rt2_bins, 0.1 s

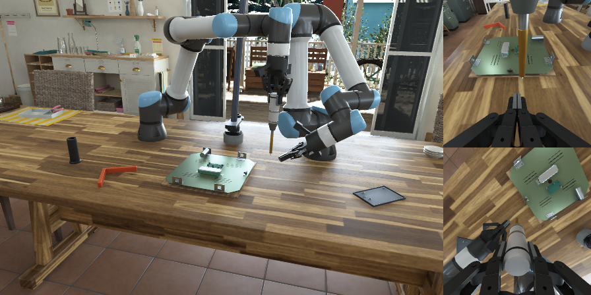R 357 230 1078, 1 0 -100, -63 -78 0, 35. L 371 286 862, 0 -82 -57, -100 3 -5, 0. Camera 1522 347 1338, -90 -24 -37, -26 96 1

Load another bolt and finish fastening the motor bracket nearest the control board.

0 121 119 125 128 128 141 187 129 134 128 133 118 119 255
